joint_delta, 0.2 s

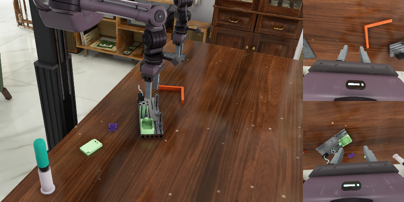R joints 110 43 -119 97 -73 12 -38, 506 -236 257, 0 0 -100, -1 -100 0, 62. L joints 103 56 -125 103 -65 2 -45, 457 298 174, 0 0 -100, -1 -100 0, 36. Torso joints 808. Base. Camera 844 -1202 873, -28 79 -54, 93 36 4

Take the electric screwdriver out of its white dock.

R500502500501500500499500 L500500500502499499502500 B498496500
